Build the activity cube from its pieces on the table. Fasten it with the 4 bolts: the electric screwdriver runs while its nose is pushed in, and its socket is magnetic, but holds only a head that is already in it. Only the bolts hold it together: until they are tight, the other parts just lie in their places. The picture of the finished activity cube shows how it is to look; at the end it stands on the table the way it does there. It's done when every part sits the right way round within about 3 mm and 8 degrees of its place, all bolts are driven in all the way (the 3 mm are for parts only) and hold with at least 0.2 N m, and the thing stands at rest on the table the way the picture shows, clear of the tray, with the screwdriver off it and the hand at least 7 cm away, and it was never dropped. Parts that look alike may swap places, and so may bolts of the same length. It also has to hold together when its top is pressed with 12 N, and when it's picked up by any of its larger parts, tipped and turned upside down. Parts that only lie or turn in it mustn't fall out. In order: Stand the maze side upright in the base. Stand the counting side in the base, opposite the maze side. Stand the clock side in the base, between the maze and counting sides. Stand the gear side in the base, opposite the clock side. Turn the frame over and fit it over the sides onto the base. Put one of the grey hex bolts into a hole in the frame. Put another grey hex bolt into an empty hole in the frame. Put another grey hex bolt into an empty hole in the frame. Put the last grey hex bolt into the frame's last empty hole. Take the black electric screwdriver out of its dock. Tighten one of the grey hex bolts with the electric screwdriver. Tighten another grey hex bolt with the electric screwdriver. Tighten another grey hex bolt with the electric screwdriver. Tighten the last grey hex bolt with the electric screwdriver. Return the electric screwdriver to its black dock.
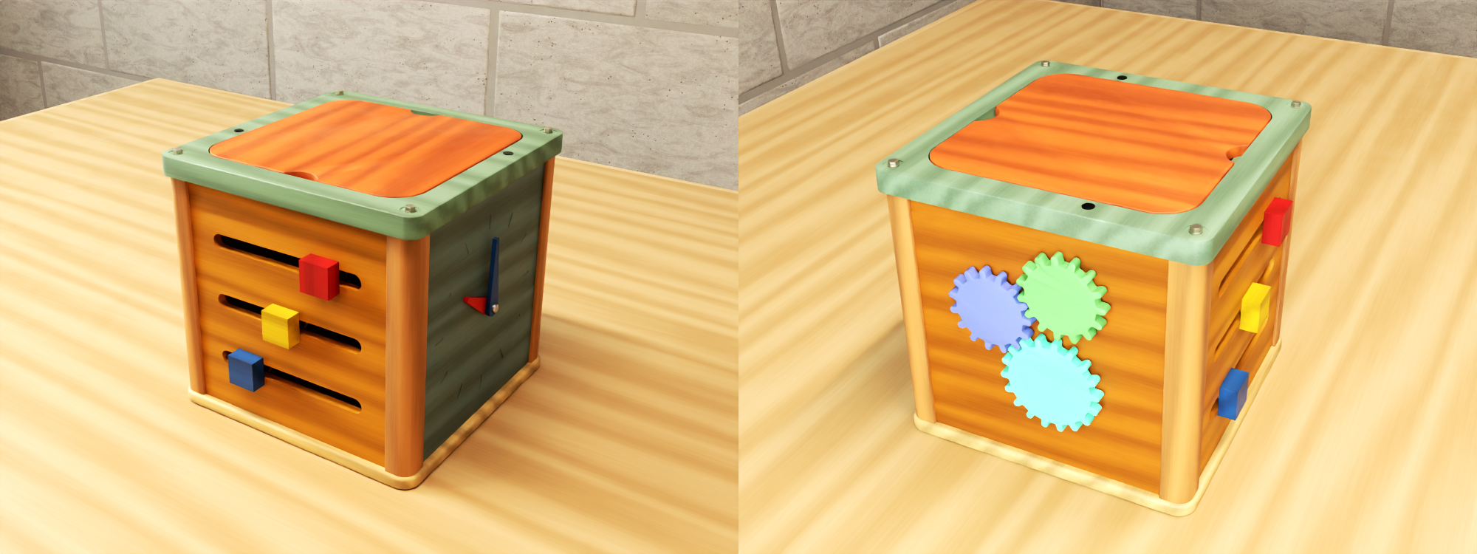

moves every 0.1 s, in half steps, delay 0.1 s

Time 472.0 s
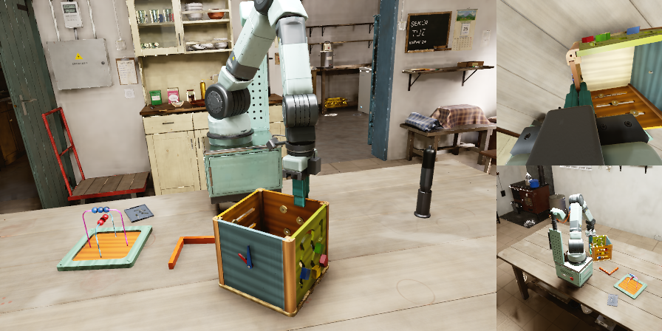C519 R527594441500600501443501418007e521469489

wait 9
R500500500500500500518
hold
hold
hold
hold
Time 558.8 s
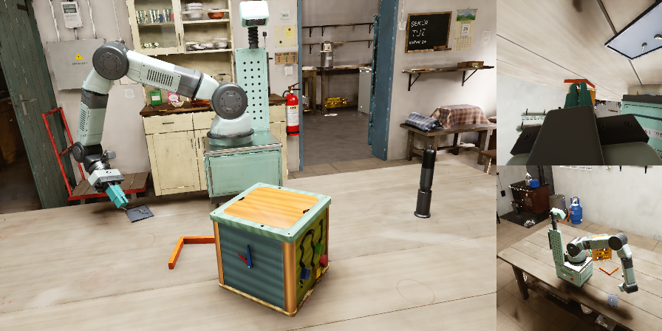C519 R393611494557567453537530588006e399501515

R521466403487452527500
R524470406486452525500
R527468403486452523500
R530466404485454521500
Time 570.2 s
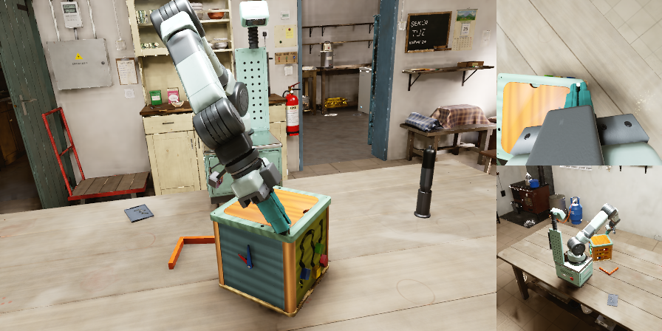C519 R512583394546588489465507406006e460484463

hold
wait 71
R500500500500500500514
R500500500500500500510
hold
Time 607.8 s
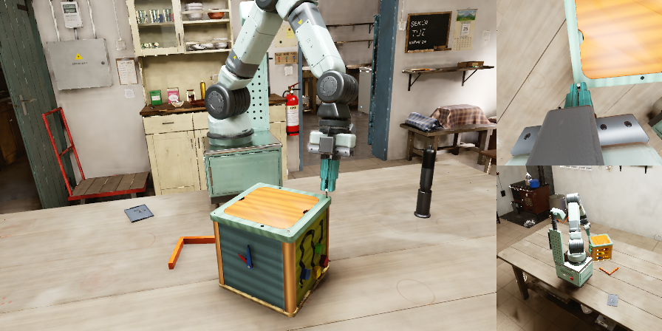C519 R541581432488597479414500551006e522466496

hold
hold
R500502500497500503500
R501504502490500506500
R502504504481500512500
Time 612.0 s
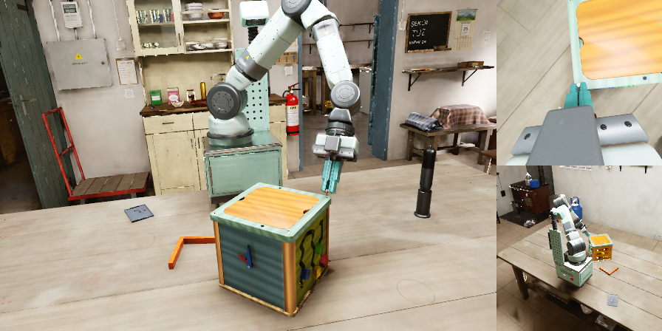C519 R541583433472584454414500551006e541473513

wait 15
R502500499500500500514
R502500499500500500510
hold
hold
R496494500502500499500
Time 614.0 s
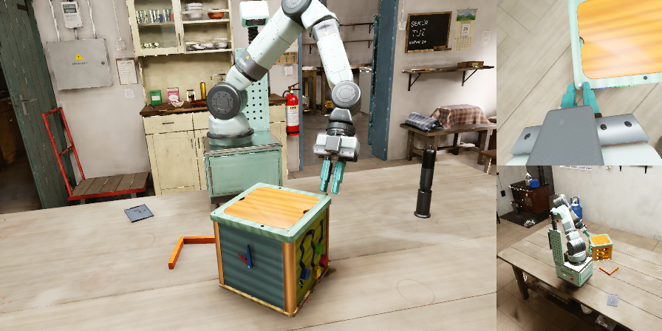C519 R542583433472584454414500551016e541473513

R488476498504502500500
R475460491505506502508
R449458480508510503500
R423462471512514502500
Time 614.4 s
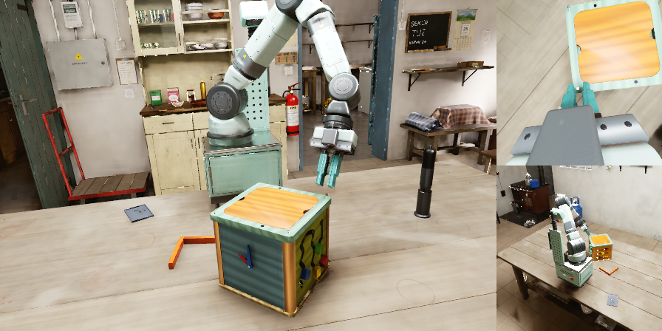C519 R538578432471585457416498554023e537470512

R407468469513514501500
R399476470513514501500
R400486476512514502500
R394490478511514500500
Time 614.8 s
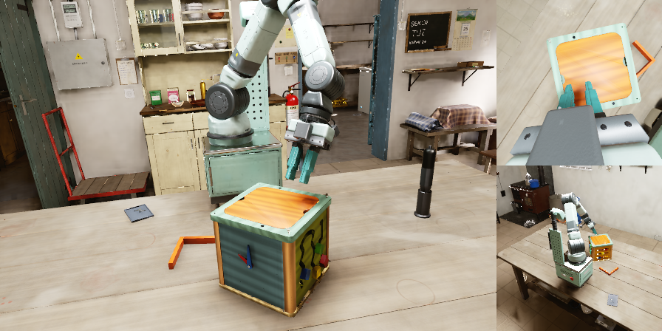C519 R519572426466589468421492561024e526465504

R393492485511512500500
R390492491510512498500
R394496495510512498500
R391498497508512499500
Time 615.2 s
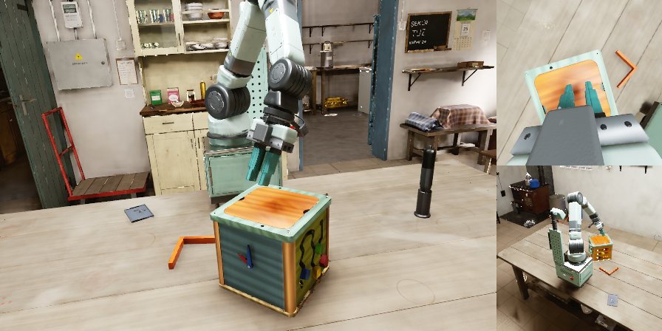C519 R497570423465591478427488567024e515462497

R387502505508512499500
R392502510507510497500
R393506513509510494500
R395506517509510494500
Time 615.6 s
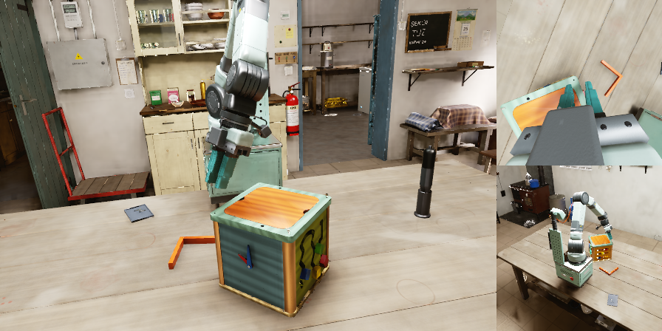C519 R474570424465593486432485572024e505461492

R398506524507512495500
R400504530507512495500
R402506535507510495500
R403510542507510495500
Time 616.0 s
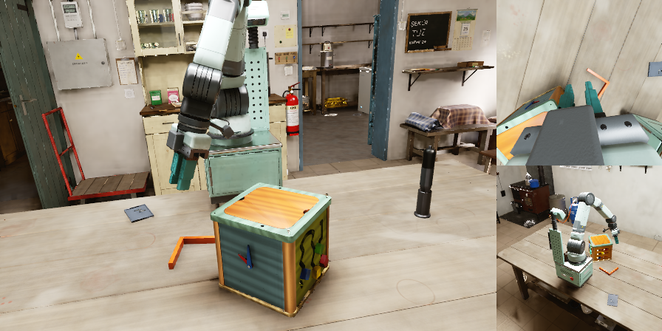C519 R453572429468595494438484577024e494460489

R401512549507510495500
R407514553504510494500
R411514558504510494500
R413516563504510494500
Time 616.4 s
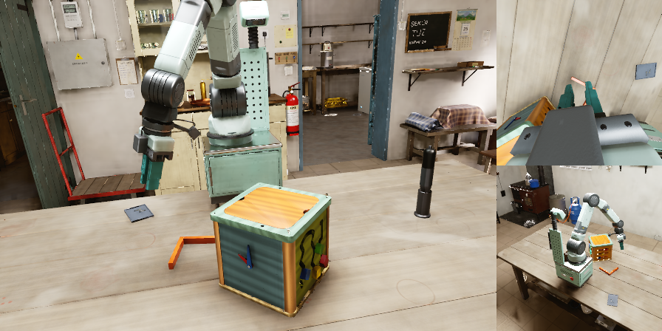C519 R433574439473596500442484580024e482460487

R416518569504512494500
R418520574503512492500
R426520578503510492500
R428524583503510492500
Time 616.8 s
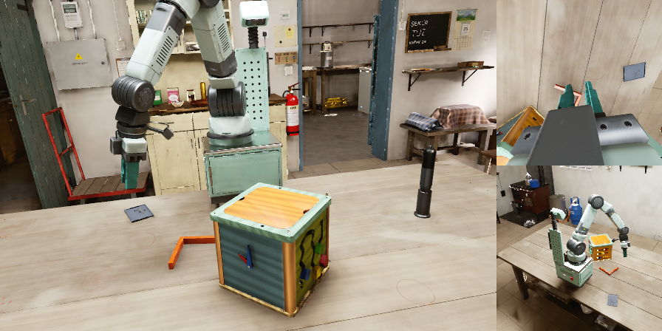C519 R416578454478597504448484584024e471460488

R435526585501510493500
R440530585501510493500
R446530585501510493500
R448532586500512494500
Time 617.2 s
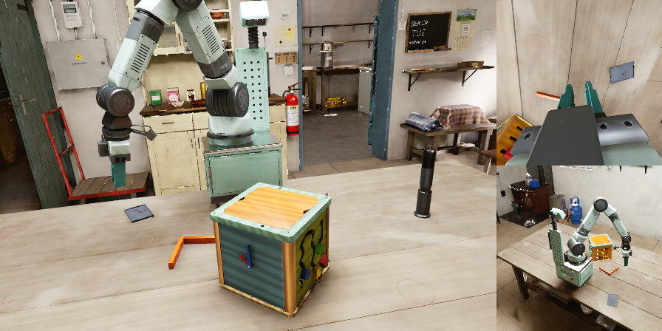C519 R403584471484598507453486587024e458461491

R453532591500512494500
R458536593499510492500
R463540595499510492500
R469544593497510493500
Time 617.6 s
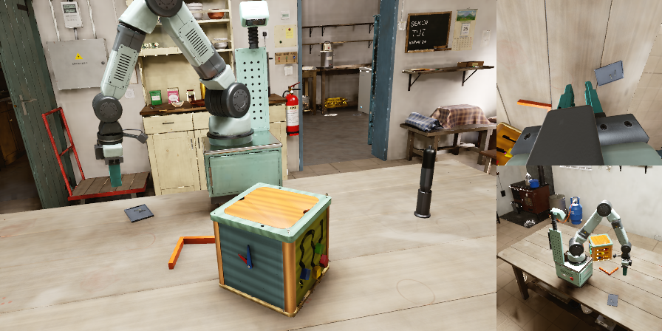C519 R394591490490599507459489591024e444464496

R475552592497512493500
R480558590496512495500
R487562585496510495500
R493566583495510493500
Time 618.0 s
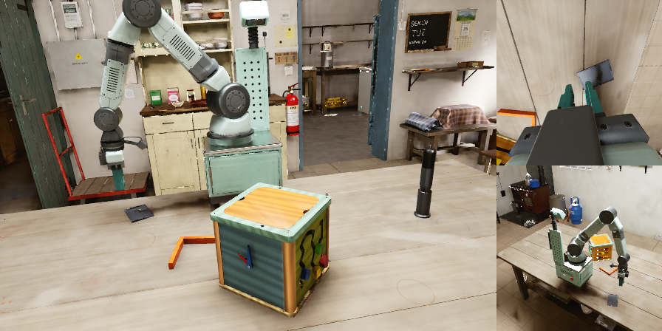C519 R389602508495600505467493594024e428469506

R497572579495510493500
R501576571496510495500
R503582559495510498500
R501582545495508498500
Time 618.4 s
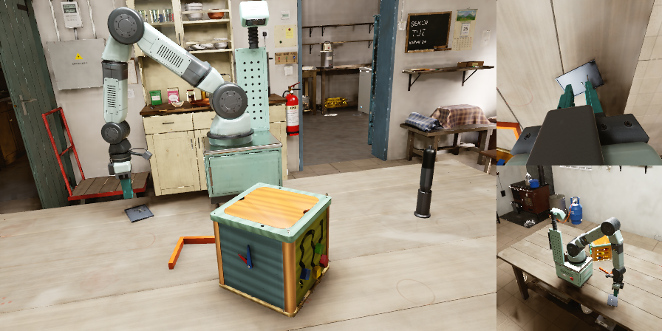C519 R388618524500600502473498596024e413479520

R502566525497506497500
R499544509
R500520500
R500506500
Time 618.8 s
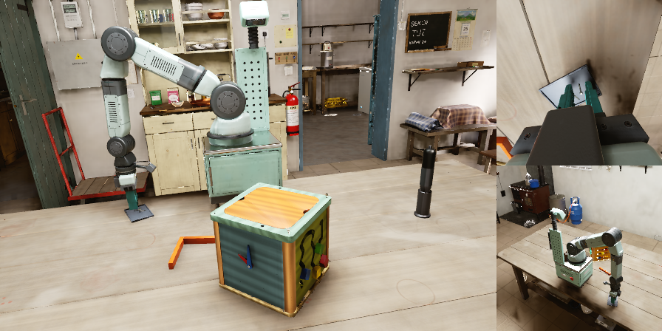C519 R388630528502600500477501597024e403490528

hold
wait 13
R500500500500500500486
R500504500
R500508500500498500500
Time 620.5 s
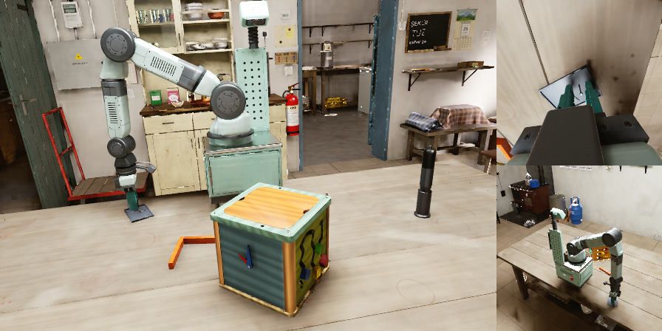C519 R388630528501600500477500597021e402491528

R500510500
R500508500
R500508500
R502506499
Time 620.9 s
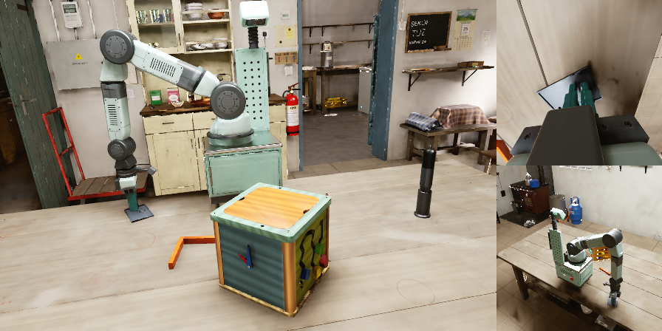C519 R388632528501600500476500597010e401492528

R502506499
hold
R500504500
R500504500
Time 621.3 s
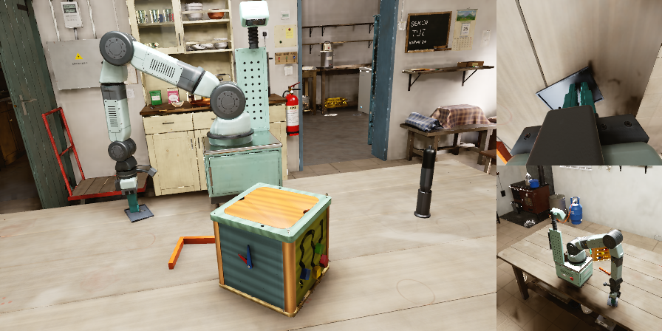C519 R388633528501600500476500597010e401493528

R500504500
R500504500
R500500500
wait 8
R501498502
hold
R500500500500500500490
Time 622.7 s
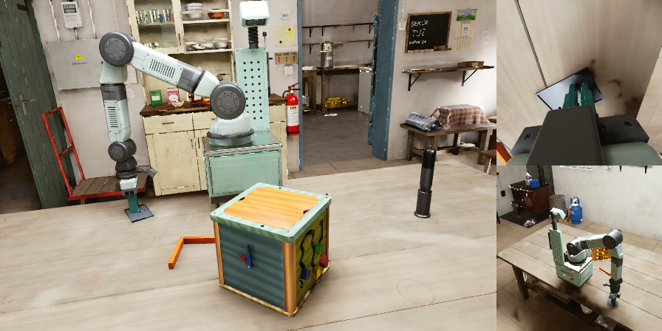C519 R389633528501600500476500597010e401494528

hold
hold
hold
hold
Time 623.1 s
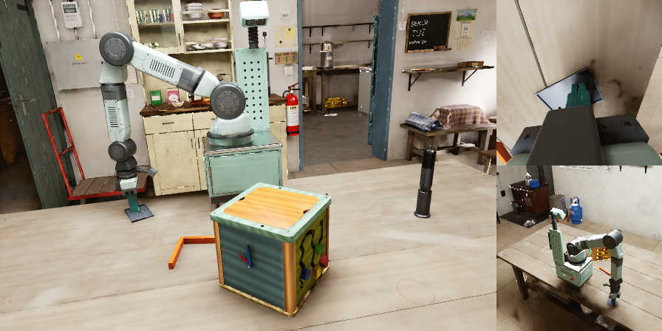C519 R389633528501600500476500597002e401494528

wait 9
R501494502500506500500
R502484504500522500500
R504476505500542500500
R505482507500564500500
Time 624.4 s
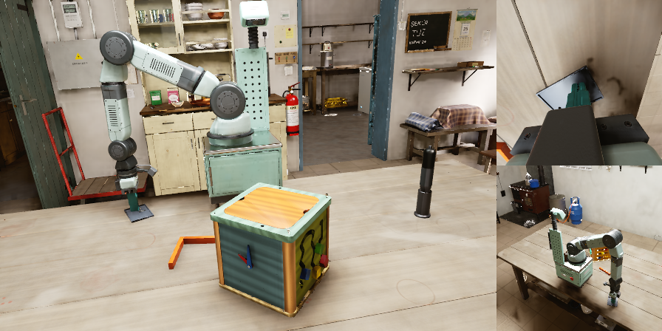C519 R389632529501600500482500598002e401492529

R507492508500578500500
R506498509500584500500
R505500511500586500500
R503502512500586500500
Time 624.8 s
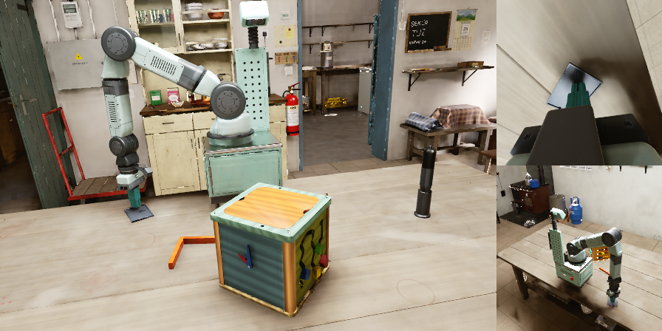C519 R390629530501600499534500594002e403490529

R503506512500580500500
R501514508500562500500
R500516506500540500500
R501510502500520500500
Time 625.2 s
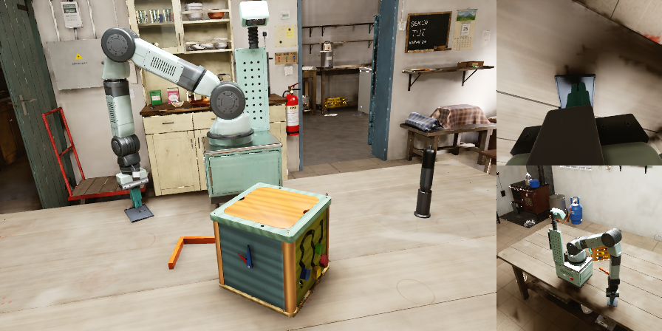C519 R390631532501600499578500562002e402491530

hold
R500500500
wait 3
R500502500
hold
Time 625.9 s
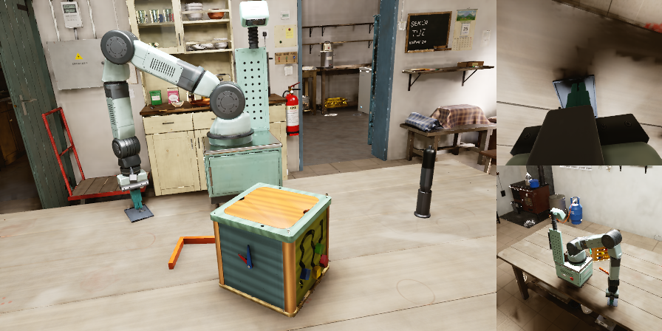C519 R390632532501600499584500555002e401492531

R498502501
R498504501
R501506502
R500506500
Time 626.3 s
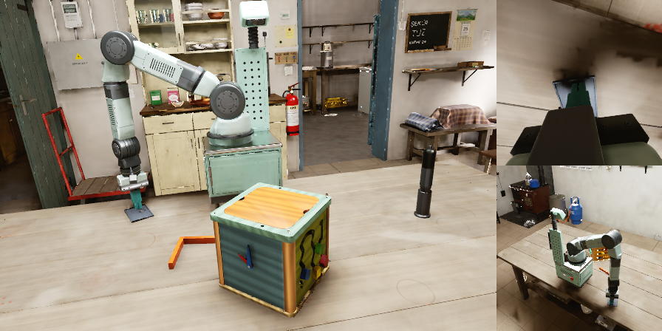C519 R390633532501600499584500555002e401493531

R500504500
R500504500
R500500500
hold
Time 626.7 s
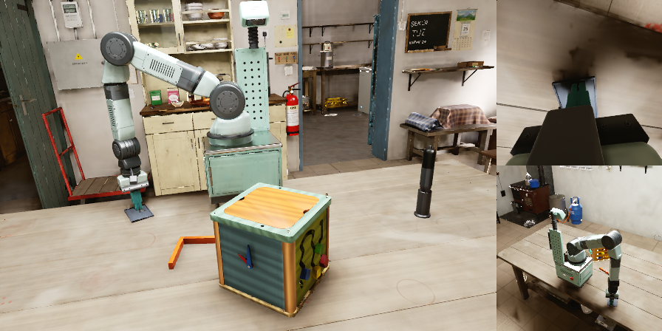C519 R390633533501600499584500555002e401494531

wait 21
R500500500500500500514
R500500500500500500511
hold
hold
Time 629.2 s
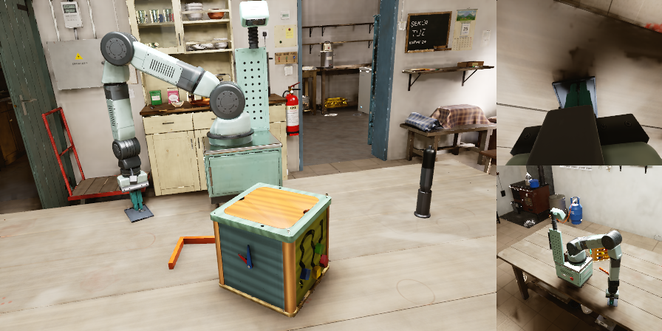C519 R390633533501600499584500555013e401494531

R500496500500498500500
R501482497496484500500
R502466495492466497500
R505460491490444491500
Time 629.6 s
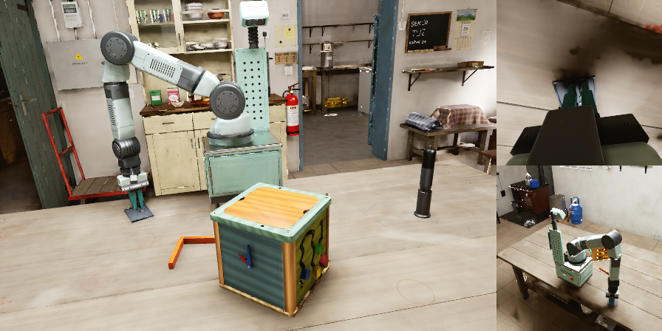C519 R390632532501600498581500558013e401492532

R507466491492428486500
R510474492498422484500
R509480496504422483500
R510486498508422482500
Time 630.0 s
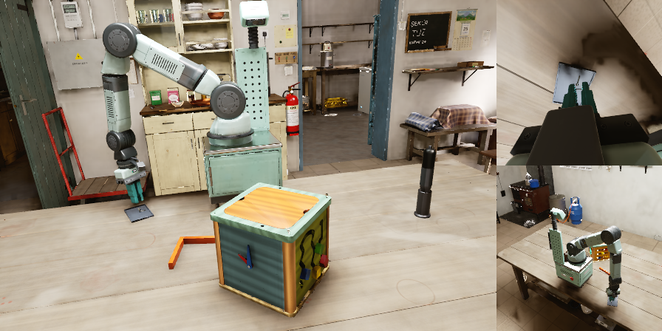C519 R392625531511599496546499589013e405487527

R509490501512424482511
R507492501517426482500
R505492502519430484500
R505494502521430483500
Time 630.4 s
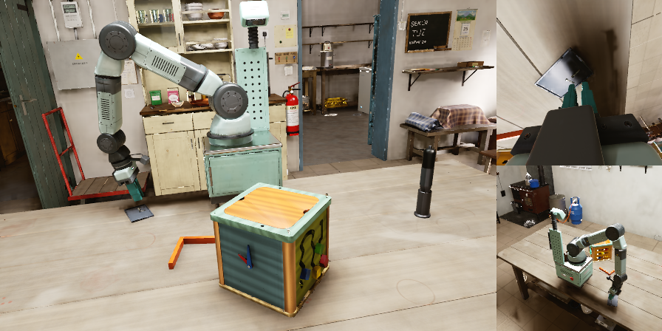C519 R394622531522597513491489599017e407488513

R505496502523432482500
R503496503526432483500
R502496504526434485500
R499496503526436485500
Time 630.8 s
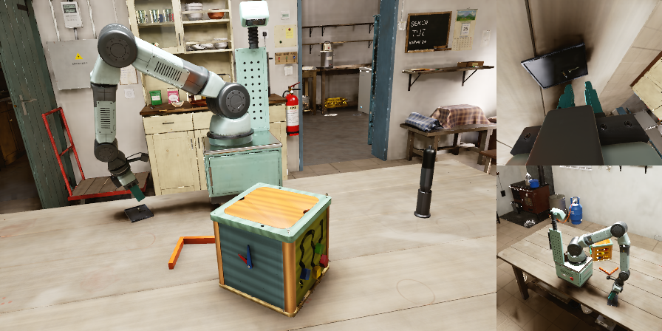C519 R395621532520590539443478579024e411493495

R499496503526438485500
R499498503528436484500
R496500502528436484500
R496500500529438486500
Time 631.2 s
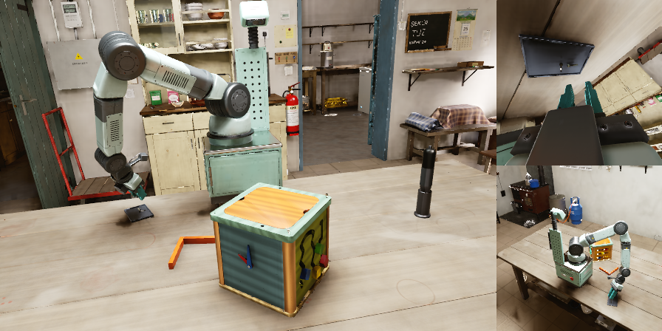C519 R394620533506578562412475540024e420500476

R495502498529436486500
R497504497528436484500
R496508495528436484500
R494512496526438485500
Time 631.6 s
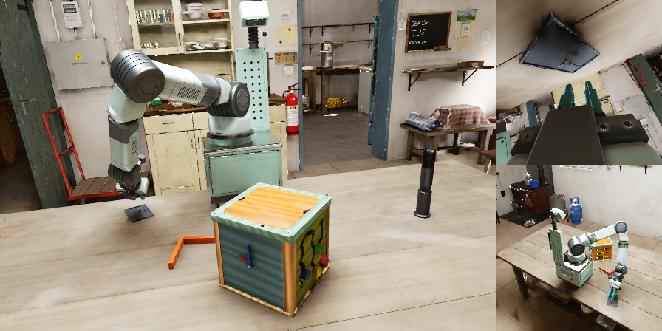C519 R393620533482565574402482492024e435513458

R494518496524438484500
R495524498518452486500
R497528499513468490500
R497520499
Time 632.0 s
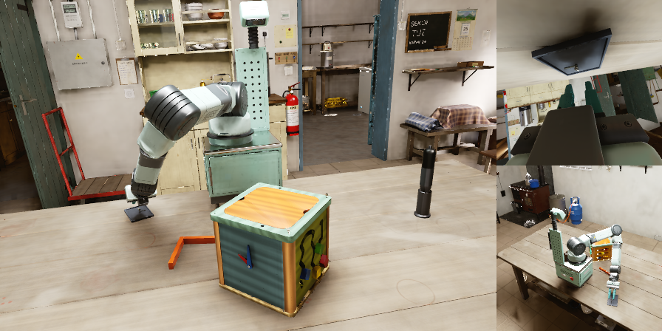C519 R391624532458556572413498451024e455535446

hold
R499500498500500500500
hold
hold
hold
